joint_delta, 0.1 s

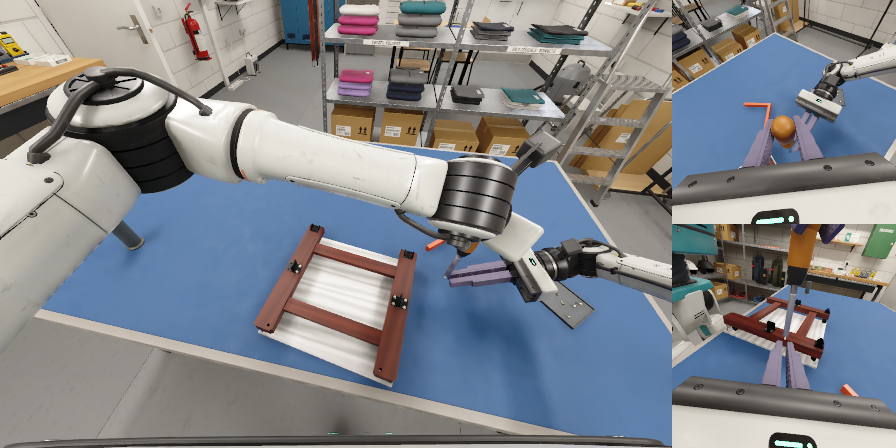R joints 57 64 -95 67 -13 76 -126, 416 -271 95, 0 95 -32, 100 0 0, 8. L joints 97 -8 -96 95 -126 59 -112, 426 -259 263, 46 -54 -70, -76 -65 0, 35. Torso joints 383. Base. Camera 148 -1 590, 66 0 -75, -1 -100 0

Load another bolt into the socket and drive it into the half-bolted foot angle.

R524523497499457503518501 L508538504540504503501465 B500500500
